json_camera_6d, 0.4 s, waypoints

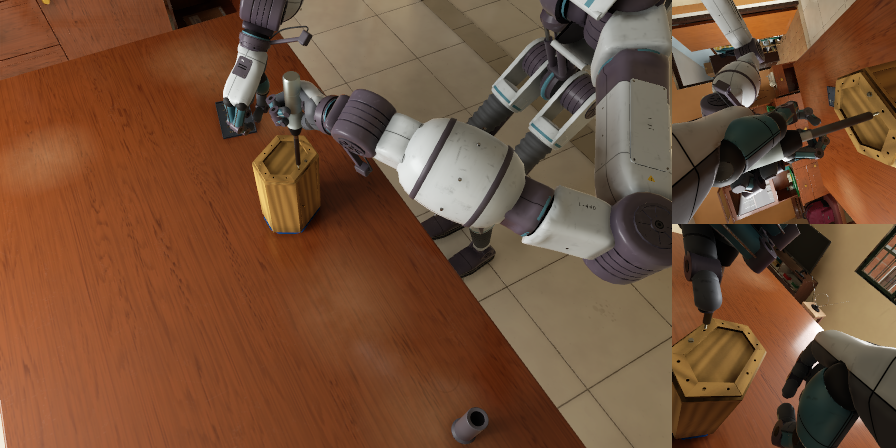R -187 -224 1101, 0 55 84, -53 71 -47, 0, tips 24 43 133, 27 74 135, 8 54 93. L -145 -196 929, -92 19 34, -5 81 -59, 0, tips 84 -118 97, 31 -48 96, 7 -42 80. Base. Camera 1008, 1 -55 -83
{"right": {"position": [-0.187, -0.224, 1.101], "rotation": [0.848, 0.444, -0.291, -0.530, 0.708, -0.466], "gripper": 0.000, "thumb": [0.024, 0.043, 0.133], "index": [0.027, 0.074, 0.135], "middle": [0.008, 0.054, 0.093]}, "left": {"position": [-0.145, -0.196, 0.929], "rotation": [0.392, 0.556, 0.734, -0.048, 0.808, -0.587], "gripper": 0.000, "thumb": [0.084, -0.118, 0.097], "index": [0.031, -0.048, 0.096], "middle": [0.007, -0.042, 0.080]}, "base": [0.000, 0.000, 0.000]}

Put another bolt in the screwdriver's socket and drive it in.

{"right": {"position": [-0.188, -0.229, 1.105], "rotation": [0.819, 0.484, -0.309, -0.574, 0.681, -0.454], "gripper": 0.000, "thumb": [0.025, 0.046, 0.132], "index": [0.027, 0.071, 0.134], "middle": [0.008, 0.054, 0.090]}, "left": {"position": [-0.145, -0.195, 0.930], "rotation": [0.397, 0.554, 0.731, -0.049, 0.809, -0.586], "gripper": 0.000, "thumb": [0.083, -0.118, 0.098], "index": [0.032, -0.049, 0.089], "middle": [0.007, -0.046, 0.073]}, "base": [0.000, 0.000, 0.000]}
